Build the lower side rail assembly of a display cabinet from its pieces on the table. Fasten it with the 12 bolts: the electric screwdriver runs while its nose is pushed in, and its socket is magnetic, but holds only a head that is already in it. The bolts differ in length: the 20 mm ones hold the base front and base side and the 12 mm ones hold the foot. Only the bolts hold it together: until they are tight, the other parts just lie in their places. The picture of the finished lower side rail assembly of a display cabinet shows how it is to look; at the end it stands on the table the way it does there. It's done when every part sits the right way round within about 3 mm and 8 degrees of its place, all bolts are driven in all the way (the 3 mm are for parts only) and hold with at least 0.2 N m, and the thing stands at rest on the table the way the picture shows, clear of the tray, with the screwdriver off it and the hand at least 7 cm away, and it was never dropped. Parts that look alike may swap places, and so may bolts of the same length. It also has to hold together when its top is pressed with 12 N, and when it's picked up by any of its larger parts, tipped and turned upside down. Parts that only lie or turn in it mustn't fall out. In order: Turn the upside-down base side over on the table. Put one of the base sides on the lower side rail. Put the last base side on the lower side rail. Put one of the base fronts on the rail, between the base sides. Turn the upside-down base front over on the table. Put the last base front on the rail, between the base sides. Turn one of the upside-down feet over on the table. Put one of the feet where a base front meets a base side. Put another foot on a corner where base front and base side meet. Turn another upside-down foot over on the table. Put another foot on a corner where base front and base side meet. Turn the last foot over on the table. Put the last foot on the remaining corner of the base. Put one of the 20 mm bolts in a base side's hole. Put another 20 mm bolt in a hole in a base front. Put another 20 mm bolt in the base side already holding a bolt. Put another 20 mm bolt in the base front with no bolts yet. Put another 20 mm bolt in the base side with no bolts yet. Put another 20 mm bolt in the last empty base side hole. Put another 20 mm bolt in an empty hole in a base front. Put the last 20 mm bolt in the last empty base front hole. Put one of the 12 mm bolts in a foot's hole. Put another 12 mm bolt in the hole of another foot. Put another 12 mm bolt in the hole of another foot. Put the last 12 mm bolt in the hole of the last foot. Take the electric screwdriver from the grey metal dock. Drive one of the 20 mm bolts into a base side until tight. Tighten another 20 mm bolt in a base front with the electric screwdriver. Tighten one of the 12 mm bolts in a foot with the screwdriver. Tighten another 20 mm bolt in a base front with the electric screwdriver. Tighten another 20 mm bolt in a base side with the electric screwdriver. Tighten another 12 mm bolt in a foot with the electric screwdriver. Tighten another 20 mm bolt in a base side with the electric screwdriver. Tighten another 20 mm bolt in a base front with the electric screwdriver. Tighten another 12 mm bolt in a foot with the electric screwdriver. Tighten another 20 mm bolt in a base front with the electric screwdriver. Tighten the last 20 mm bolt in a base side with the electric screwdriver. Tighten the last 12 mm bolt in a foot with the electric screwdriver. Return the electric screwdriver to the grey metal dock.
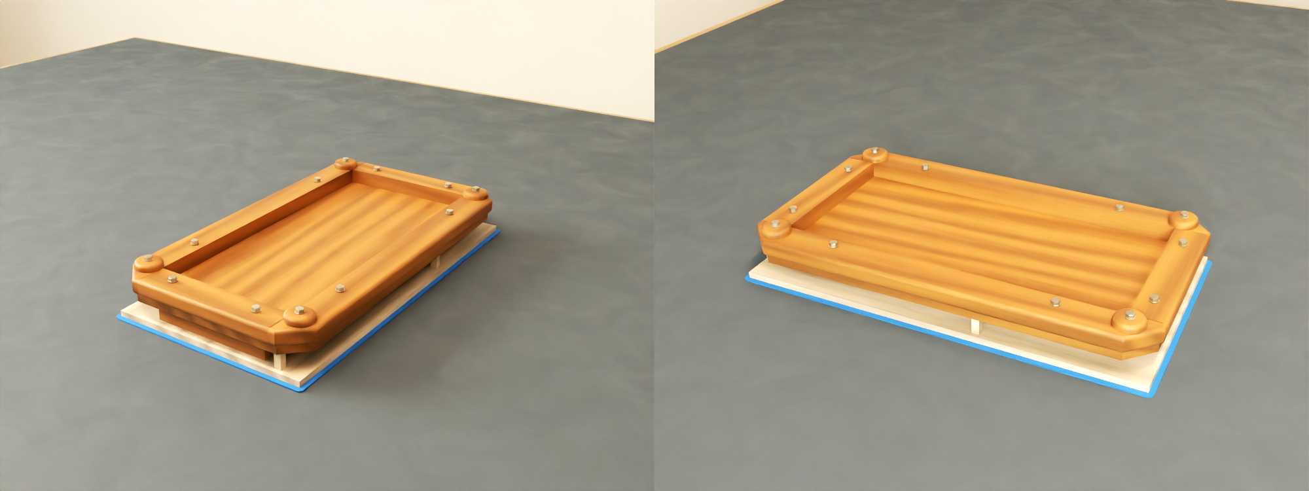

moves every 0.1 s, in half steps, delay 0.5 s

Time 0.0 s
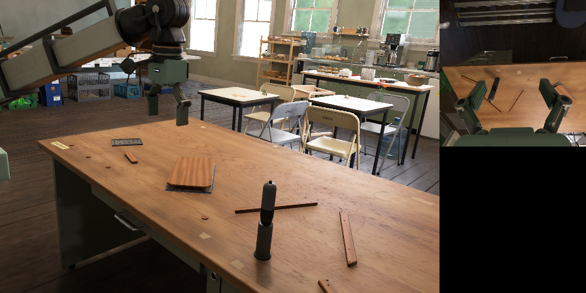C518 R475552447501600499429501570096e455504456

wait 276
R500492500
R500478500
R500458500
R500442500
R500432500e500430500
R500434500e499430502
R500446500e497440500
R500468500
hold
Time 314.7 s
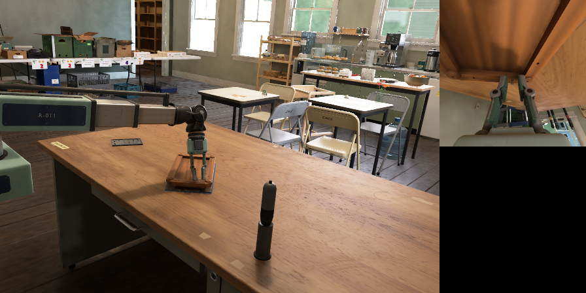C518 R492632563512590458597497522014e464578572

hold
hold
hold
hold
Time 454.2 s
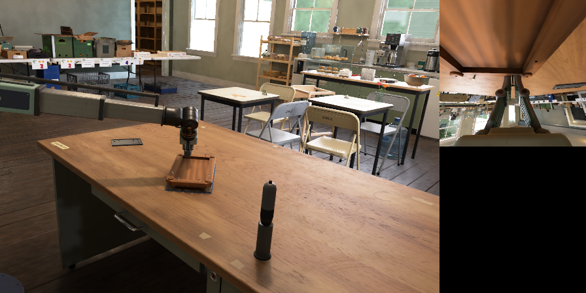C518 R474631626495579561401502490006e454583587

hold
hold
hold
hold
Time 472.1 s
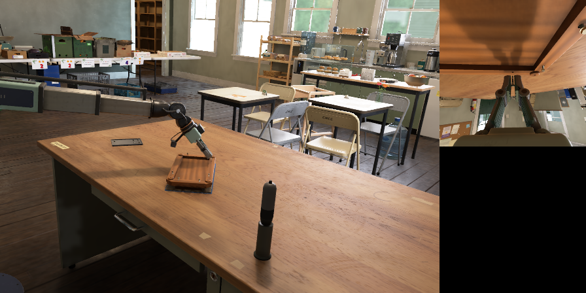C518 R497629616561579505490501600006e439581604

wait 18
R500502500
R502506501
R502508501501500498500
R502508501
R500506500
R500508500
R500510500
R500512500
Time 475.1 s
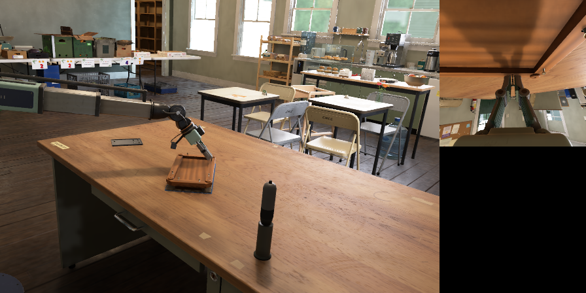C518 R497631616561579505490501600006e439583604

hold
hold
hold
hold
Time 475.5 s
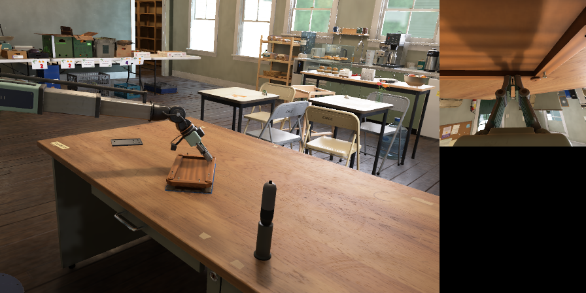C518 R497632616561579505490501600016e439584604

hold
hold
hold
hold
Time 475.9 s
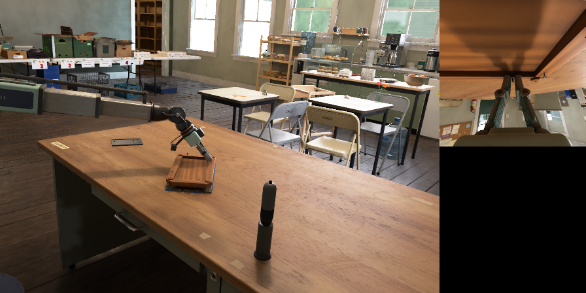C518 R497632616561579505490501600008e439584604

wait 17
R500498500500500500505
R500494500
R500488500
R497480500500500503500
R484476508500504507500
R466474520500512514500
R442470537498520523500
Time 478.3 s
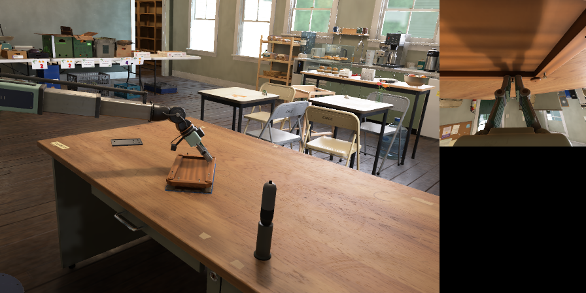C518 R497632616561579505490501600008e439584604

R418466550500530532500
R400464559501534540503
R388466565505538545503
R383472569505540548503
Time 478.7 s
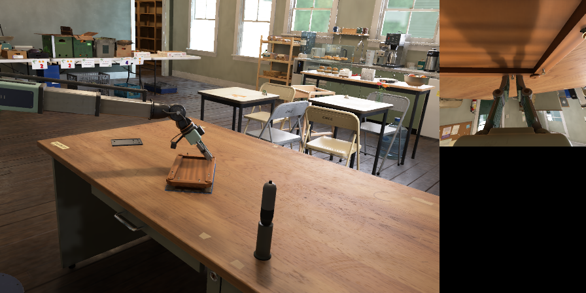C518 R496629616560580505491501600013e439580605

R379484571510542549503
R378496573511542550495
R375508573515542548500
R375516573518540547500
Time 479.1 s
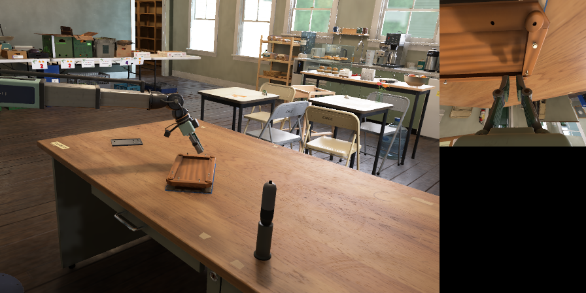C518 R481623625542591496509500600013e434570617

R375518576521540547505
R375520576524540546500
R376522574525542545500
R378524573529542542500
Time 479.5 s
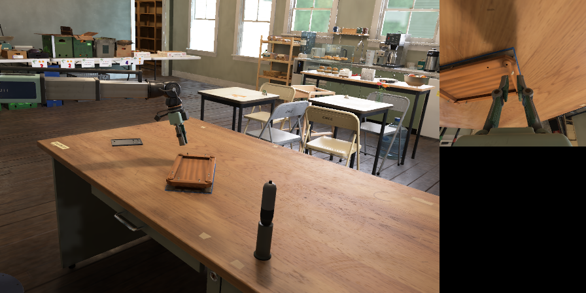C518 R464621635519598494529500596016e430565627

R378522573530542541500
R379520574534542539500
R381518578535542537500
R381518578537542534500
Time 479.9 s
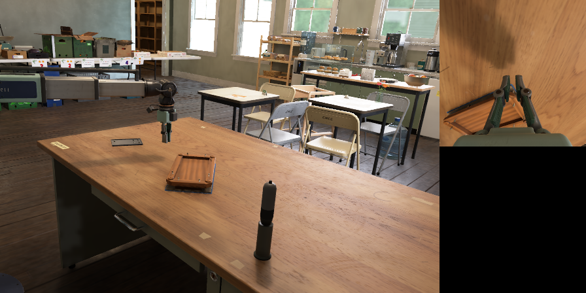C518 R442625648492600506552499585012e425567632

R381518578539542532500
R380516577542542530500
R379514574544542528500
R381514575546542525500
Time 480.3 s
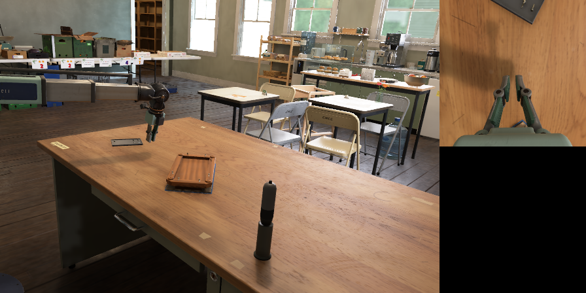C518 R426628658477594523568499573011e415573632

R382514573545542522500
R390520569543540518500
R402528563541538514500
R423532551534530511500
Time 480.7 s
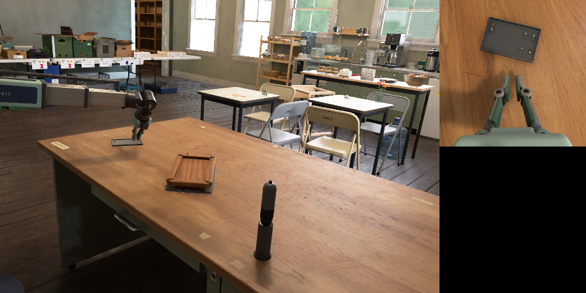C518 R405631672469580551585499553011e400582629

R449530535523522506500
R473522518513512502500
R488514506
hold
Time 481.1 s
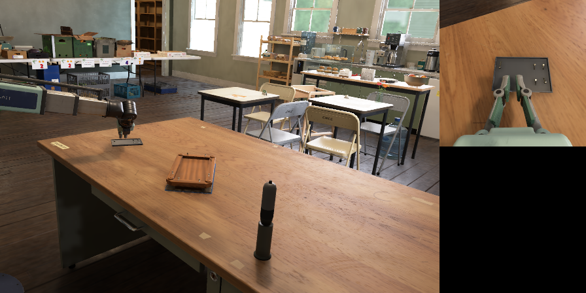C518 R388633682473564572593499536011e380593626

hold
hold
hold
hold
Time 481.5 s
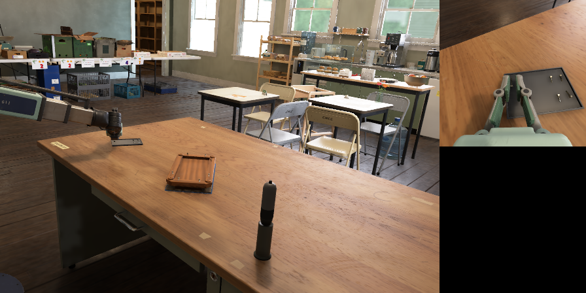C518 R380638687480553582597498524011e371600626

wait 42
R499502502500498500500
R499504502
R500508503500496500500
R500508503502496501500
R500508503502496501500
R502506501500494500500
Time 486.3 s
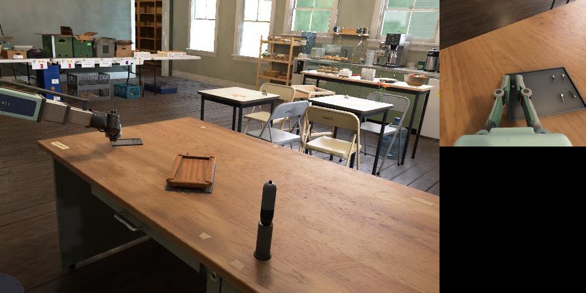C518 R380638687480553582597498525011e371600625

R506504502500488500500
R508504503500480500500
R509506504500472500500
R509506504499466502500
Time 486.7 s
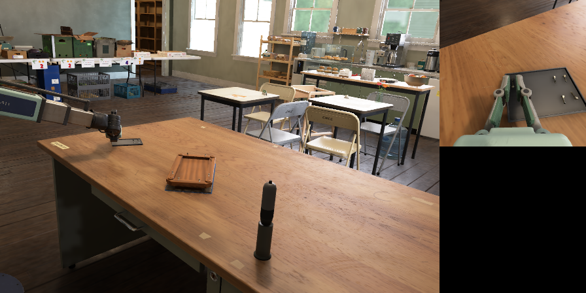C518 R380639688478553582596498527011e372602626

R509504504500464500500
R508502503500468500500
R508500503500476500500
R503496502500484500500
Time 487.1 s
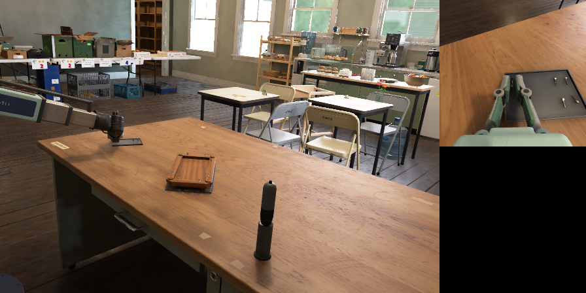C518 R381640688469553579593498537011e377602628

R502494501
R498490499
R497488498
R498490496
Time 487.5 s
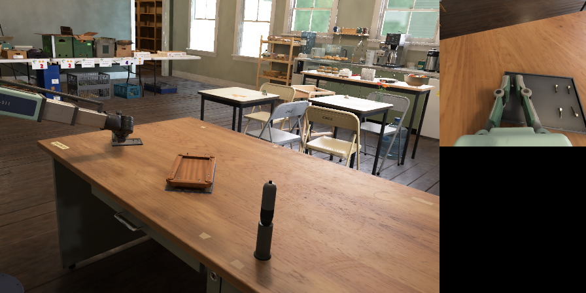C518 R382640689457553573586498551011e386603632

hold
hold
hold
hold
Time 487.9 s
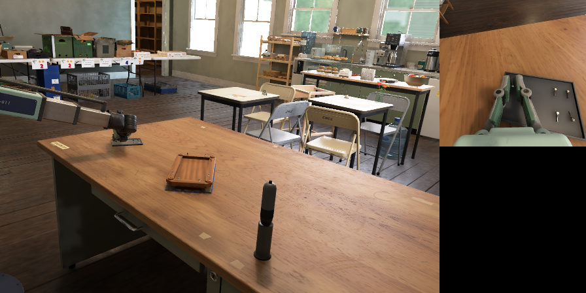C518 R382639689455553572584498554011e387602633

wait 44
R500500500500498500500
R499502502
R500506503500496500500
R500512503500494500500
R502514501
R502512501
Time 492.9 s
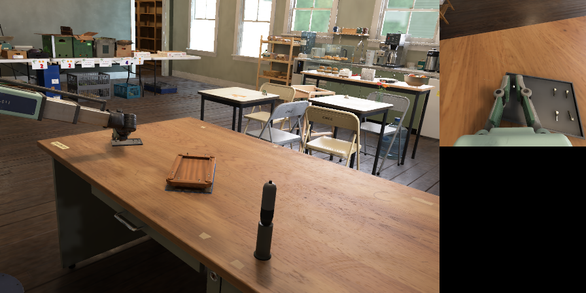C518 R382638689454553572584498554011e387602633

R500508500
R500504500500500500489
hold
hold
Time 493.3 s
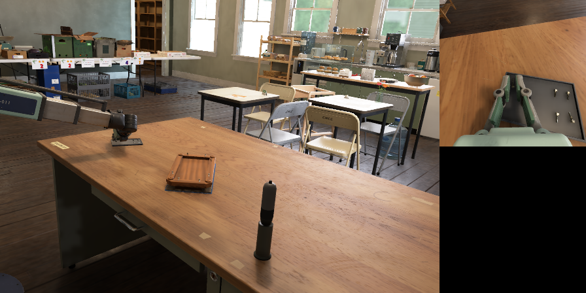C518 R382640689453553571582498557011e388603634

hold
hold
hold
hold
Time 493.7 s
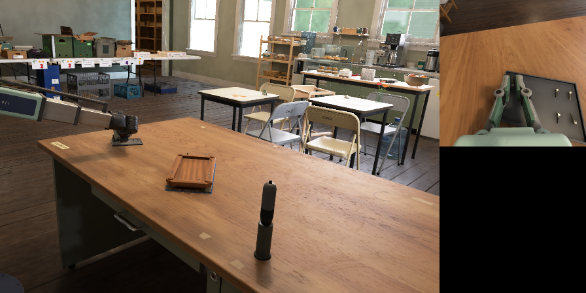C518 R382641689452553570582498557007e388604634

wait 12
R502498501
R502492501
R503484500498500499500
R508474496497500498500
R524472480490500493500
R544470465482500487500
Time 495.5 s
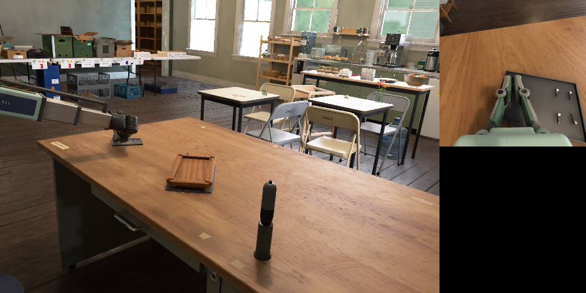C518 R382641689452553570582498557006e388604634

R566466444471498482500
R584462430463498476500
R595464420460500474500
R599470418456500472500
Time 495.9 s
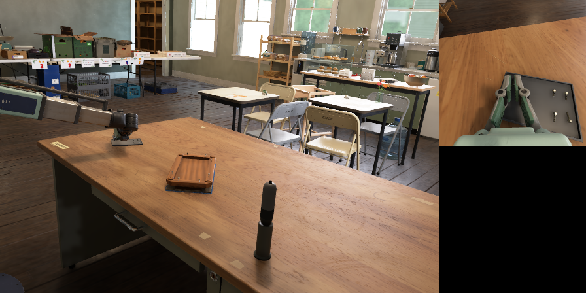C518 R383637688453555569582498557006e389600634

R600478417456500472500
R603482413458500470500
R603486413458500470500
R601488412458500470500
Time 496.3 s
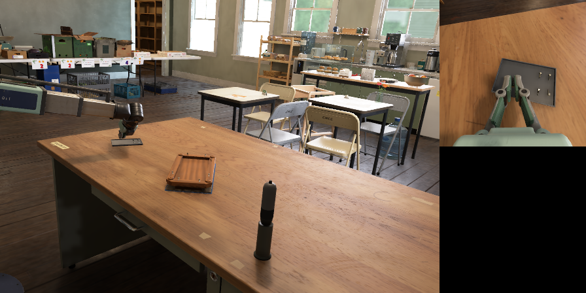C518 R395632679460571558582499558006e396587631

R602492415455500470500
R603494416455500470500
R605494417455500470500
R606494416455500470500
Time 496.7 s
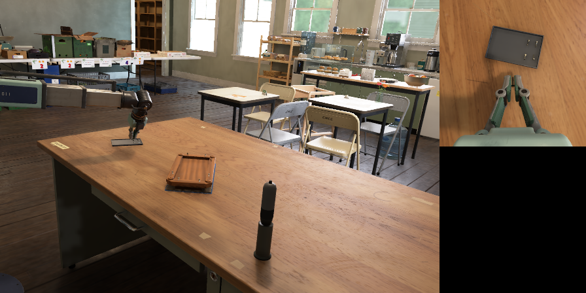C518 R411629665473587540582499558006e404576629

R606494413455500470500
R605492410458500470500
R605492410458500470500
R606490413458500470500
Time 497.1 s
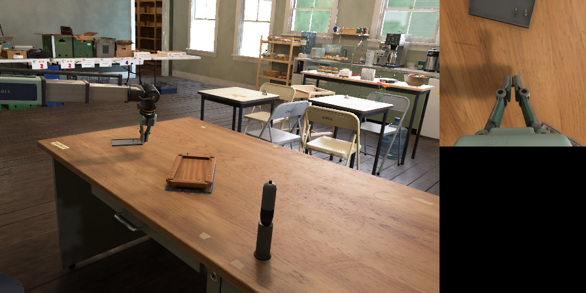C518 R427627652488598518582500558006e412570628

R604492415455500470500
R600496421456498472500
R587506432461498475500
R568514445471498479500
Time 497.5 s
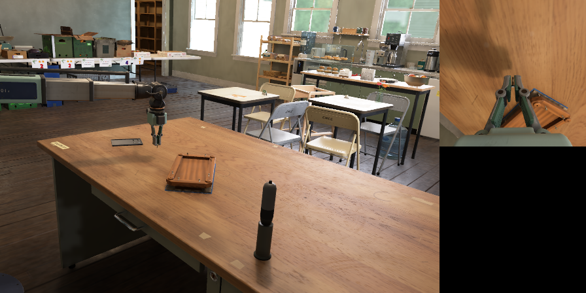C518 R444626638503600495582500557006e419568628

R544520465480500486500
R522522479
R509516491
hold
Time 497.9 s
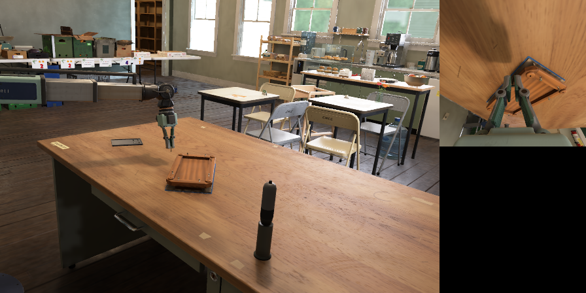C518 R460625625518594472582501557006e426570629

hold
hold
hold
hold
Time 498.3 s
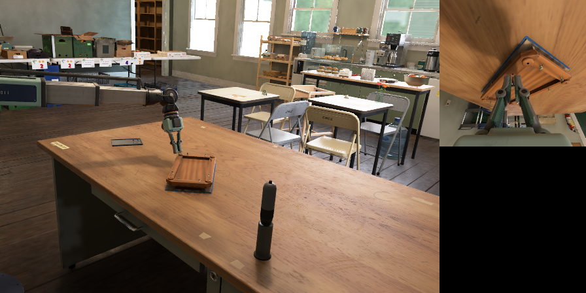C518 R466628620524590464582501557006e429575628

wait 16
R500502500
hold
R500504500
R500504500499500502500
R501506498
R501506498498500503500
R501508498
R500510500
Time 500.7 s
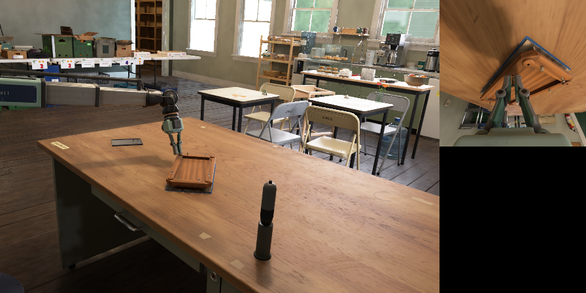C518 R466629620524590464582501557006e429576628

R500510500
R500510500500500500515
R500506500500500500503
R500504500
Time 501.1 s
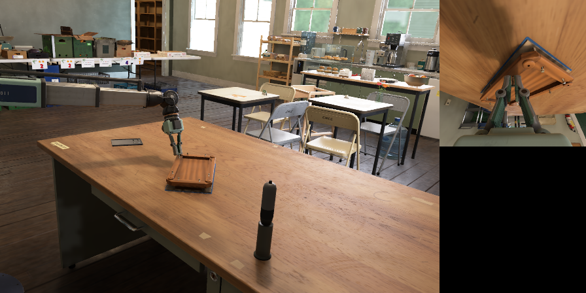C518 R466630620523590463582502557006e430576629

hold
hold
hold
hold
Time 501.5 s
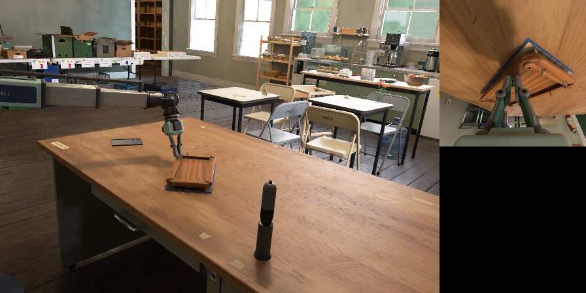C518 R466631620522590463582503557024e430578629

hold
hold
hold
hold
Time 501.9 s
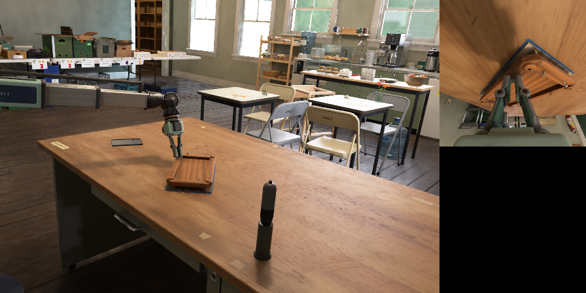C518 R466632620522590463582503557008e430578629

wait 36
R500500500500500500505
R500498500
R500496500
R500490500
R497482500500498500500
R491480509503488502500
R481482523508474506500
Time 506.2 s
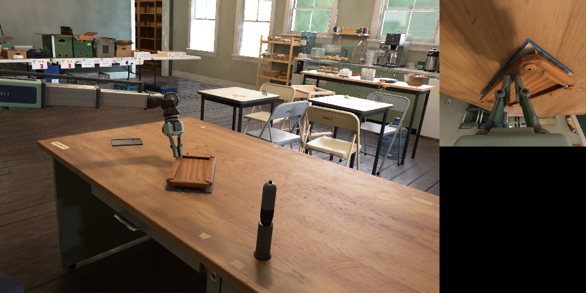C518 R466632620522590463582503557008e430578629

R466486542514456512500
R450490560517438517503
R438492571520424524503
R433496578520416527496
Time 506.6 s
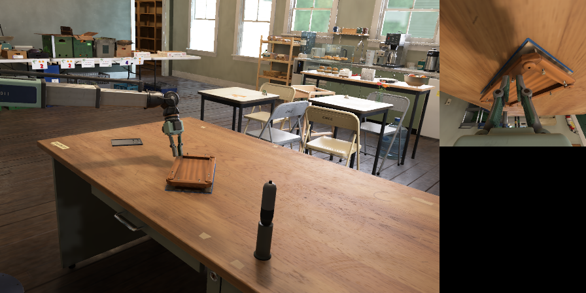C518 R465629620523590464581503558013e429576629

R430502578518414530500
R431506581516412533500
R428510581510412534500
R429510580506412536500
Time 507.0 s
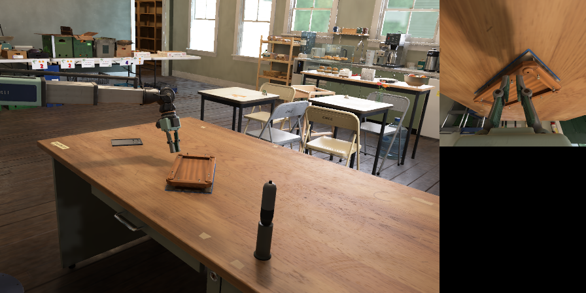C518 R460628627524594475565503576016e422572628

R429510577501412537500
R430510578496412537500
R432510579492412536500
R434510576489412534500
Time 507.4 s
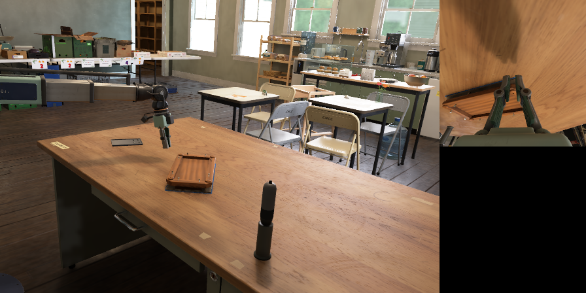C518 R448628640515599494522503598011e417570630

R434508576484412533500
R432508575481412531500
R431508574478412528500
R429508572474412526500
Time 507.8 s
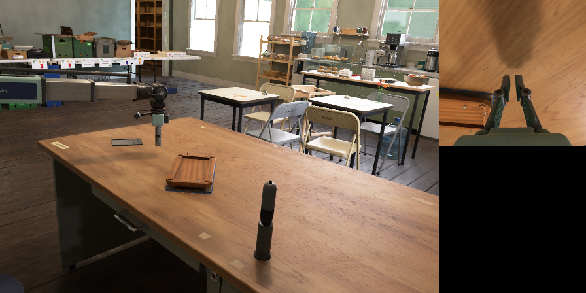C518 R436629652497600497473502596011e417571641

R432508572471412521500
R435508571468412517500
R436510573466412513500
R435512571464412509500
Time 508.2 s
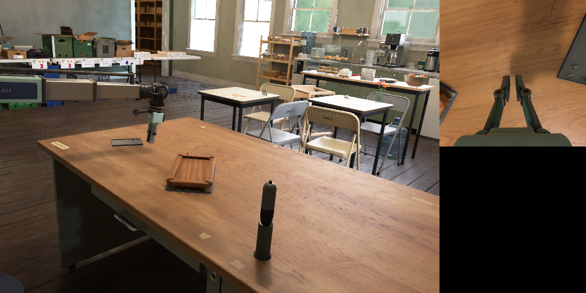C518 R425631664484597483431502572011e414574660

R439518569465416505500
R446524562470424501500
R460528550477442498500
R475528532486462500500
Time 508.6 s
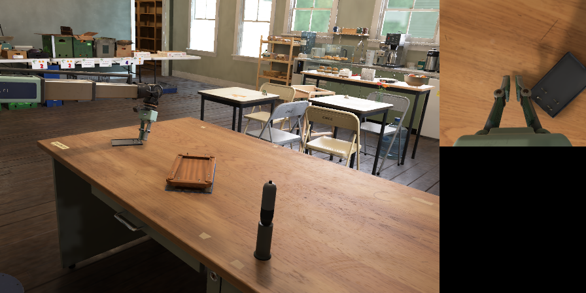C518 R414632675488591460405501530011e403579682

R488520516491480499500
R497512508
hold
hold
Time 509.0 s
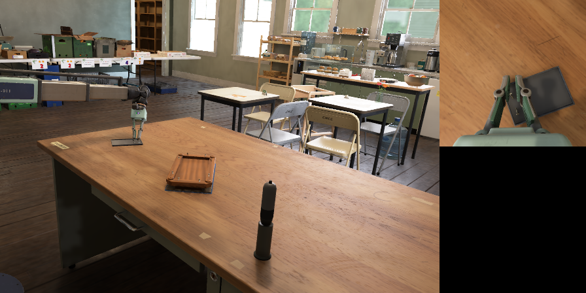C518 R404635685508582443401500485011e384586699

hold
hold
hold
hold
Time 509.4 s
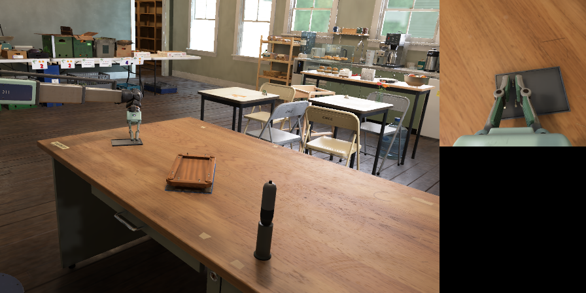C518 R402638688516578440404499473011e380590702

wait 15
R500500500500498500500
R498500499500496500500
R500500497500494500500
R500504497500490500500
R500506497500488500500
R500510497500490500500
R498510499500492500500
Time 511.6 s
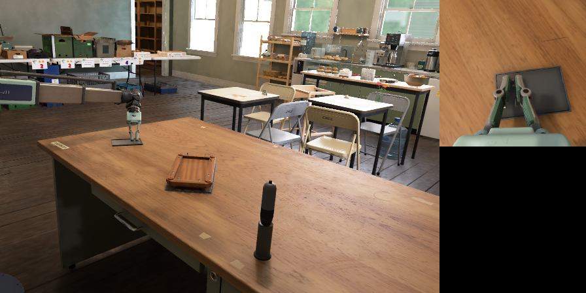C518 R402638688517579440404499472011e380590702

R498508499
R496504499500490500500
R496502499500482500500
R495500497500472500500
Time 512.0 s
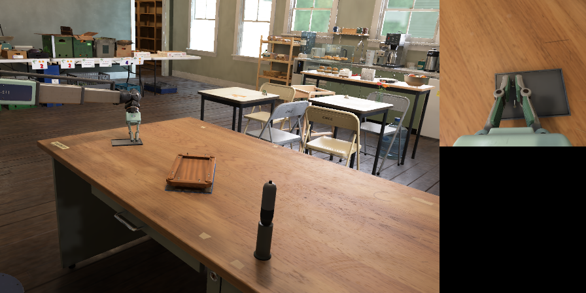C518 R402639687520578441406499467011e378591701

R495500497500466500500
R495500497500466500500
R497500498500474500500
R498498499500482500500
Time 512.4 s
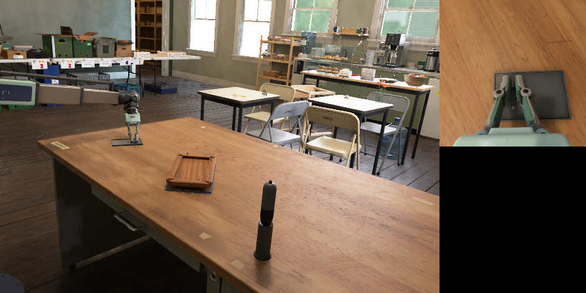C518 R401640687524578443408499461011e376592700

R500494500
R499490502495496497500
R499490502489500492500
R498492503479500485500
